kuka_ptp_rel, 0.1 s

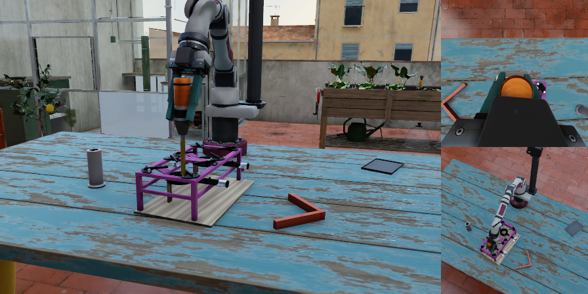R joints -8 47 52 -26 66 -1, 620 60 242, 43 -5 -90, -11 -99 0, 34. Camera 1343 339 364, -94 -25 -24, -26 97 1

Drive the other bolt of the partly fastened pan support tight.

PTP_REL {A1 -0.11, A2 0.08, A3 0.27, A4 0.04, A5 -0.39, A6 0.31}
GRIP(0.1)
